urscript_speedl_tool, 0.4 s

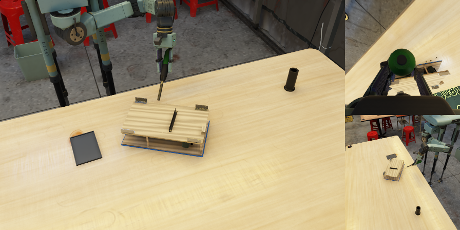R -54 833 1190, -2 94 -34, 93 -11 -35, 30. Base. Camera 1713, -2 68 73, 100 3 0

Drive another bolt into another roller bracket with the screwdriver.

speedl(in_tool([0.027, -0.011, 0.043, 0.09, -0.06, -0.29]), a=5)
rq_move(252)
set_base([0.000, 0.000, 0.000])
